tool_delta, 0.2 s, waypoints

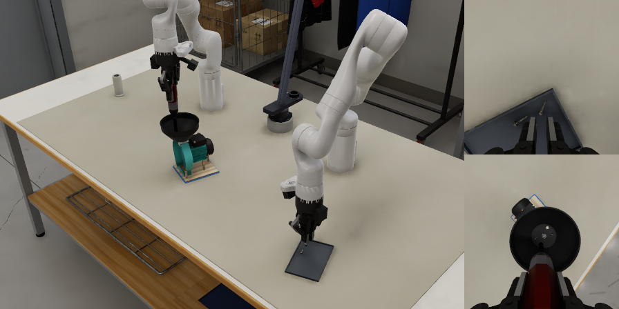R -225 786 1595, 1 100 -1, -27 -1 -96, 30. L 172 1045 1187, 0 100 0, 79 0 61, 11. Camera 1095, -2 54 84, 100 4 0

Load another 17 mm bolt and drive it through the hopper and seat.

R500500504500500500489 L499499513500500500499
